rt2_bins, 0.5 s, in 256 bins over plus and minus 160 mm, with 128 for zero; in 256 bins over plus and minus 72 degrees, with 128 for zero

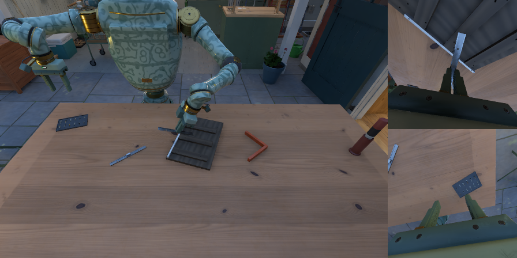R 410 -308 246, -1 0 -100, -1 -100 0, 59. L 509 199 104, 0 -44 -90, 97 20 -10, 7. Base. Camera 1120 262 690, -72 1 -69, 0 100 1

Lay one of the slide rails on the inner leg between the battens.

0 128 128 128 128 128 128 117 153 178 111 166 125 83 254 128 128 128
